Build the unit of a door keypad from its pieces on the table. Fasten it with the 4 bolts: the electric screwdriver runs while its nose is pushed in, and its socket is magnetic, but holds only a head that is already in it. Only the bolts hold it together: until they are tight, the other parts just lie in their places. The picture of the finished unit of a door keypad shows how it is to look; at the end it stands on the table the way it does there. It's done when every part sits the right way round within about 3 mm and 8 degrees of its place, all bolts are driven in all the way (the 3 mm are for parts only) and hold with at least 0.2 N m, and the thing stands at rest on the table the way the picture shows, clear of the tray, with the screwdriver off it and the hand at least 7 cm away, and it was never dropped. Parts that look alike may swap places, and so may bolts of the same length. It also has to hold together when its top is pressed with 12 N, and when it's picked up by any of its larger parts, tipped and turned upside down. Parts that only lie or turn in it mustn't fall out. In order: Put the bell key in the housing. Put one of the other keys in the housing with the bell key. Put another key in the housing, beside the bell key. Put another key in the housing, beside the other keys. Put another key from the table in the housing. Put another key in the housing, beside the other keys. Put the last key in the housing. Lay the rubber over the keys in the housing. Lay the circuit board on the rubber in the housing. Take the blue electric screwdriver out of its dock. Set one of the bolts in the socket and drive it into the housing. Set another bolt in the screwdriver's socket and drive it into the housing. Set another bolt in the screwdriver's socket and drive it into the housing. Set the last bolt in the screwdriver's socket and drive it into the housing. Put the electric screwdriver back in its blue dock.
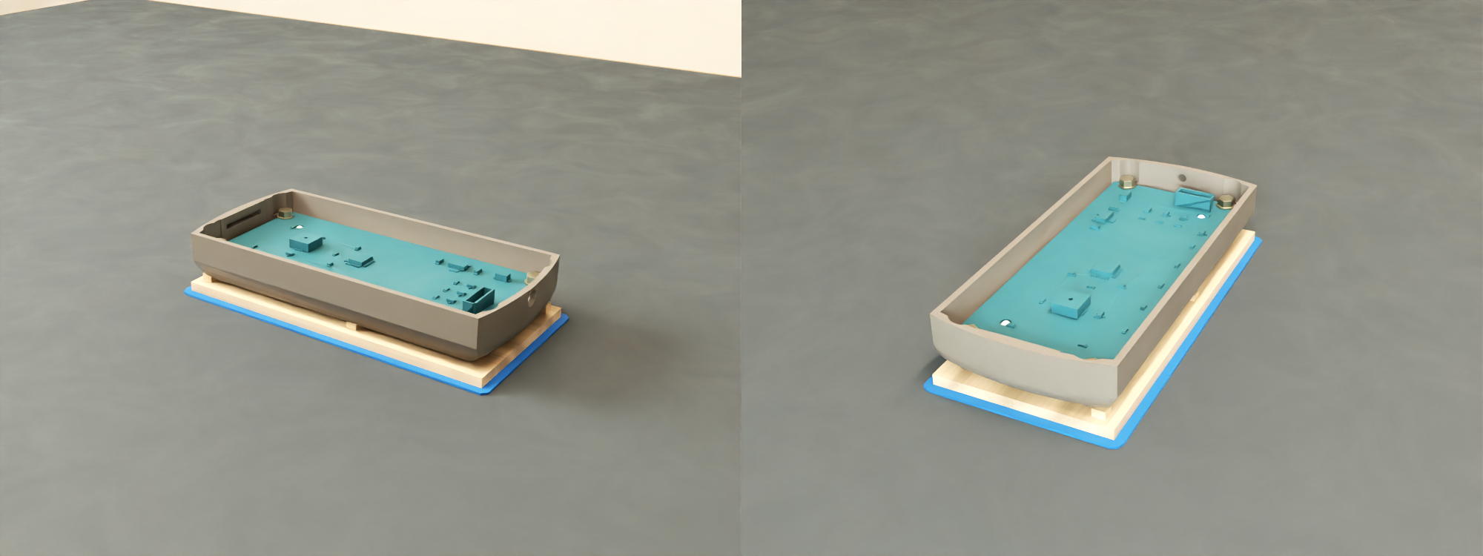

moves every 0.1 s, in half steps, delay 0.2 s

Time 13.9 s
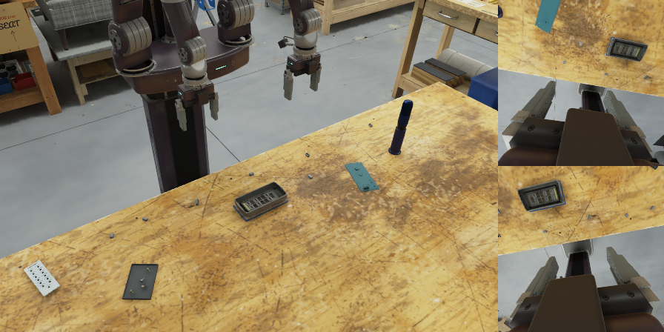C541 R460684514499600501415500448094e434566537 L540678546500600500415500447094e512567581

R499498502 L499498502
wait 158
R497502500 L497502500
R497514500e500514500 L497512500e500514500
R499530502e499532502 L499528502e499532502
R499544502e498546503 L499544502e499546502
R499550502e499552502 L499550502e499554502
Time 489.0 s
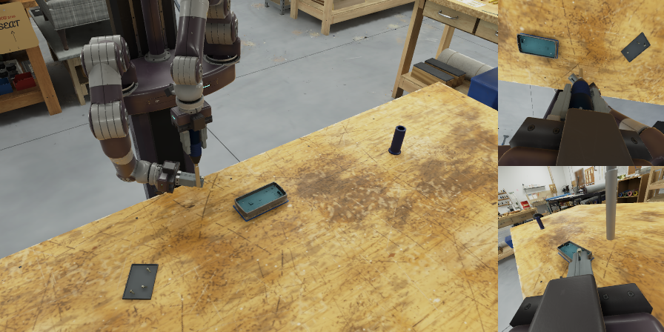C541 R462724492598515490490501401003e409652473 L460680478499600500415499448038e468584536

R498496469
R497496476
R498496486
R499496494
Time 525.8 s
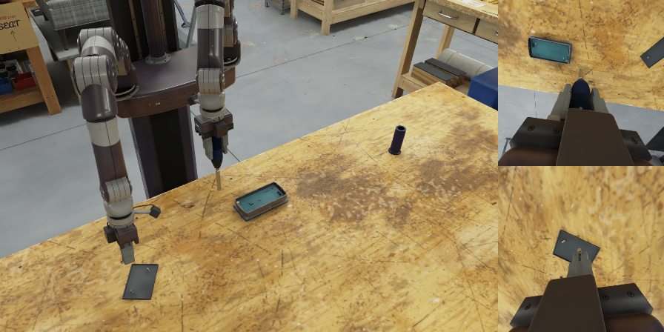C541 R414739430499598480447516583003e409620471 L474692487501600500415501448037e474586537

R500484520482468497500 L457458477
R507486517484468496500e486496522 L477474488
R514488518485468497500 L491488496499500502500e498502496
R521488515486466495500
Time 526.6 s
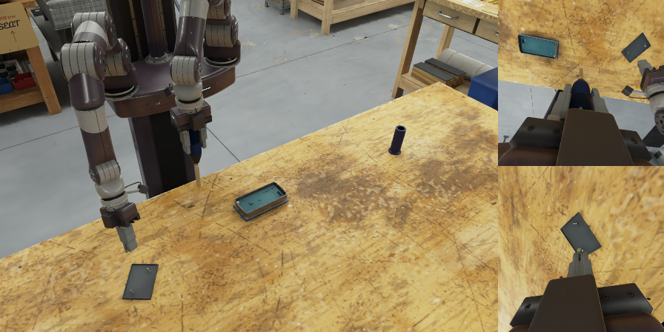C541 R416734435520591464417535543003e402615477 L460680478500600500415500448037e468586537

R531488512492464494500
R531488515492464494500
R531488515490466493500
R529488521491466491500
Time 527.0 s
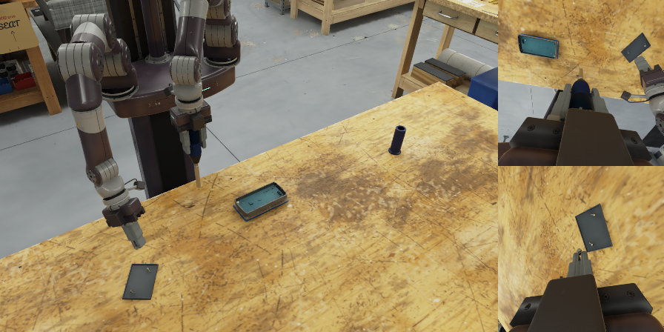C541 R422732436534587465410541517003e400614476 L460680478500600499415500448037e468586537

R529488528491464491500
R529488535490464493500
R527490541490466493500
R527492544489466492500
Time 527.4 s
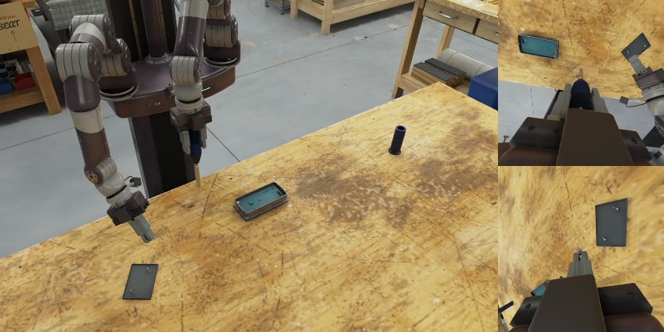C541 R429729441548582471413547487003e399614475 L460680478500600500415500448037e468586537

R527492544487466491500
R526492543487466491500
R524490542485468490500
R523490544485468490500
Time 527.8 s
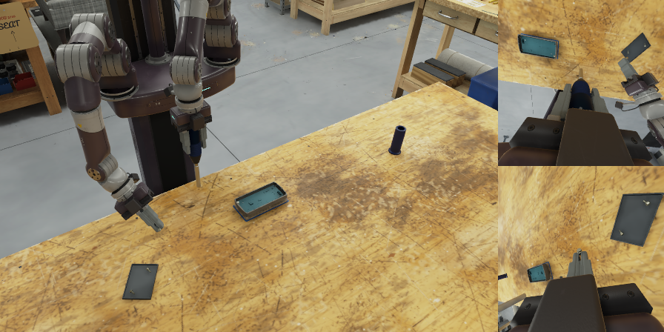C541 R435728450560577478422549461003e399615476 L460680478500600500415500448037e468586537

R521492542484470488500
R521492542482470487500
R521492542480470486500
R520492541480472486500
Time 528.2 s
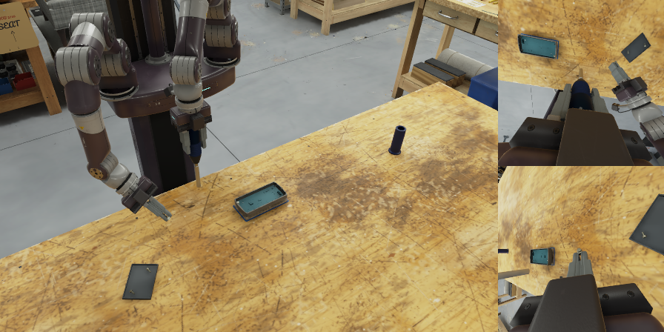C541 R440726458570570484438549439003e398617476 L460680478500600500415500448037e468586537

R518490540479472485500
R516490539478474486500
R516492539476476485500
R514492535474478484500
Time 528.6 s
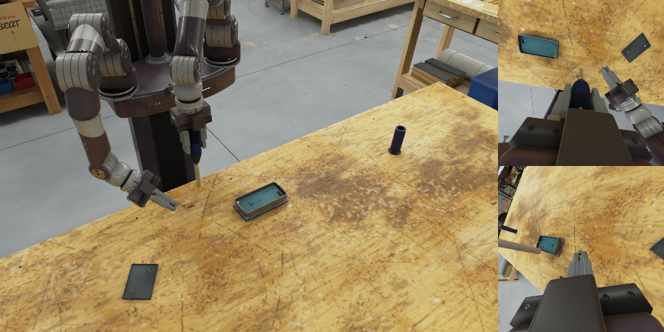C541 R443725466578561489455544423003e397621476 L460680478500600500415500448037e468586537

R513492534473480483500
R512492531473482483500
R512492528473484483500
R511492525470488483500
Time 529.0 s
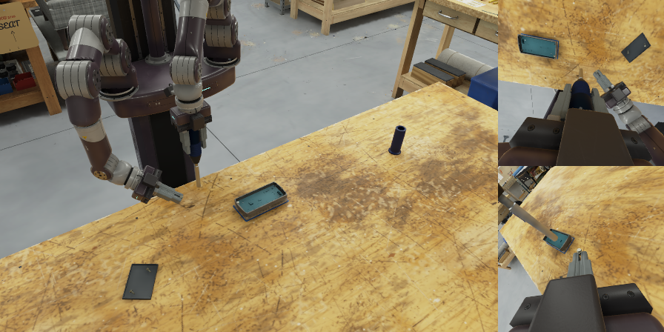C541 R447724473586550493474532409003e396626477 L460680478500600499415500448037e468586537

R512494521470490483500
R516496516470492483500
R518498513472496487500
R523502512481498492500
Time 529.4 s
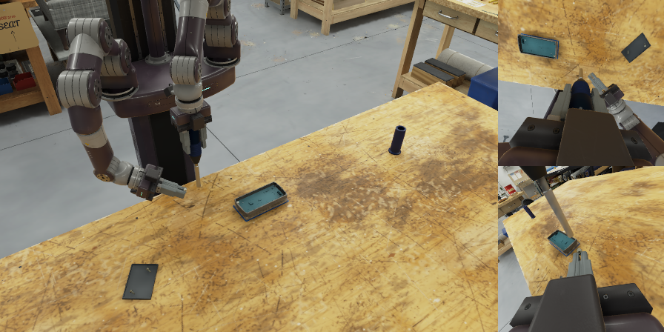C541 R450722478593536492487511401003e395632477 L460680478500600499415500448037e468586537

R529504508491500496500
R525504506
hold
hold
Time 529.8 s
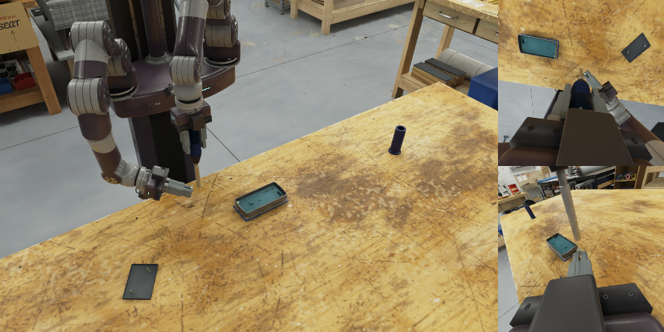C541 R455723480595529490489500401003e399638478 L460680478500600500415500448037e468586537

hold
hold
hold
hold
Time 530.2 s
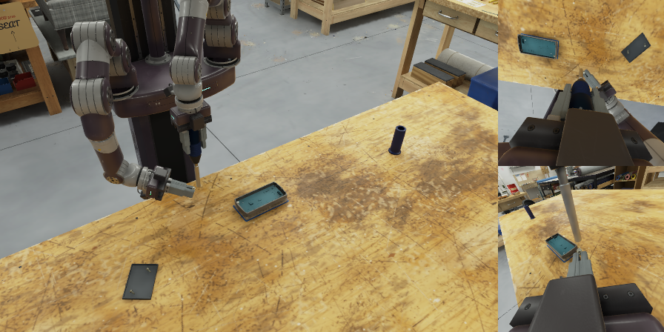C541 R455723480595529489489500401003e400638478 L460680478500600499415500448037e468586537

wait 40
R506498502
R513496499
R518496498
R518496498
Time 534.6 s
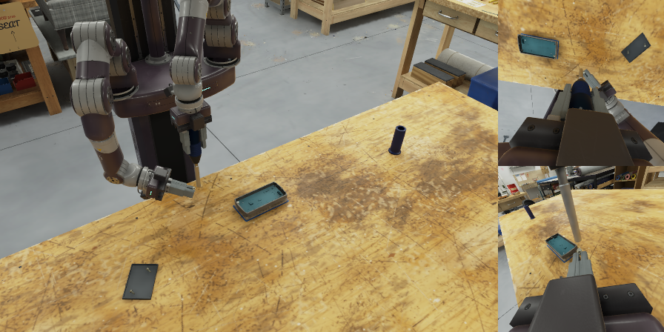C541 R456723479595529489489500401003e401638478 L460680478500600500415500448037e468586537

R514496500
R506496502
hold
hold
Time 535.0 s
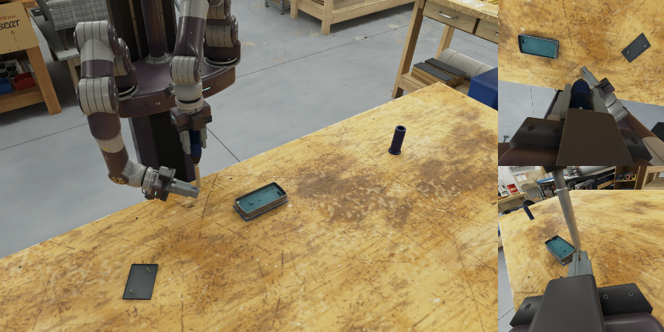C541 R459723479595530490489500401003e404638478 L460680478500600500415500448037e468586537

R500498503
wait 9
R500494503
R499490502
R499486502
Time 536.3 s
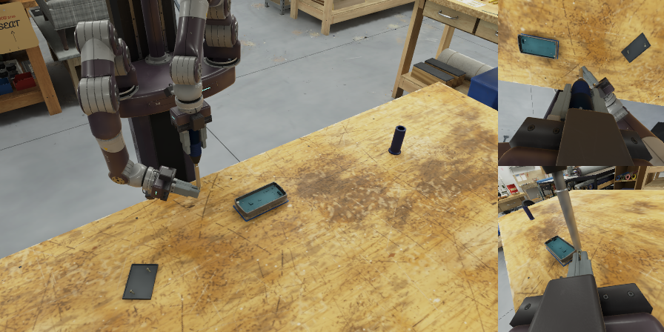C541 R460723479595530489489500401003e405637478 L460680478500600500415500448037e468586537

R500486503
R502486501
R502486501
R502486501
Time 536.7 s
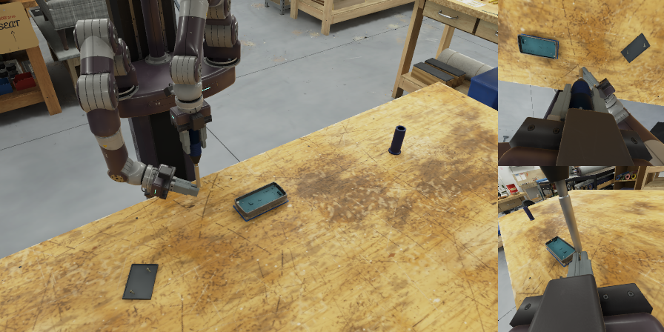C541 R459721479595530489489500401003e404635479 L460680478500600499415500448037e468585537

R502486501 L501502506
hold
hold
R500502503 L499504504
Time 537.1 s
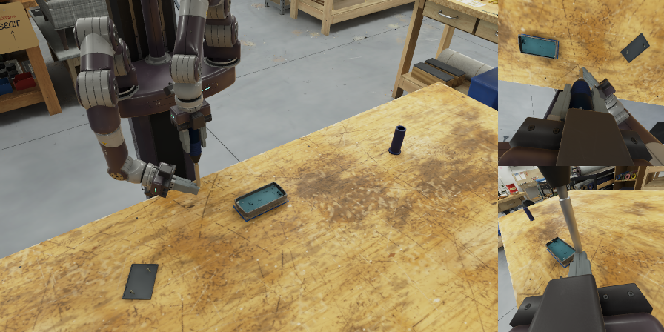C541 R460719478595531489489500401001e405633479 L460679478500600499415499448037e468585537

R500510503 L499502504
R500508503
R500504503
hold
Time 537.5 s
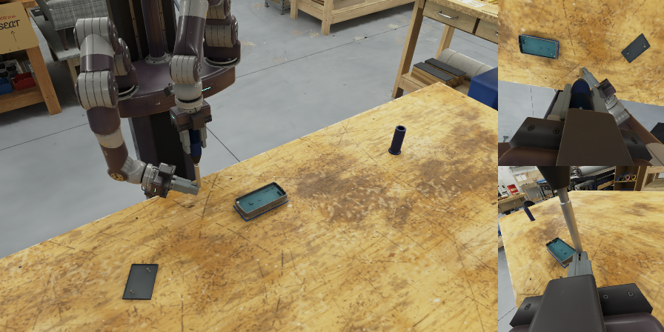C541 R460720478595530490489500401002e404634479 L460680478501600499415500447037e468586537

hold
hold
hold
hold
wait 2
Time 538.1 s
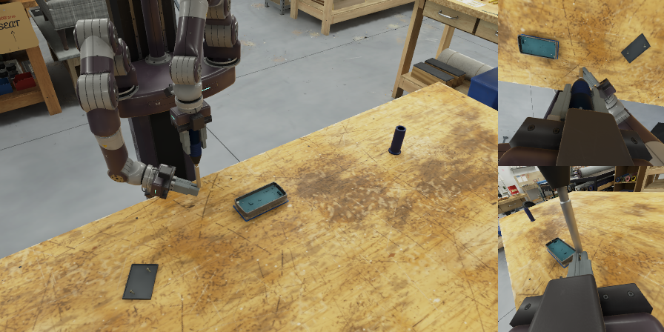C541 R460720478595529489489500401003e404635479 L460680478501600499415500448037e468586537

hold
hold
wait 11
R500500503500500500514
R500500503500500500513
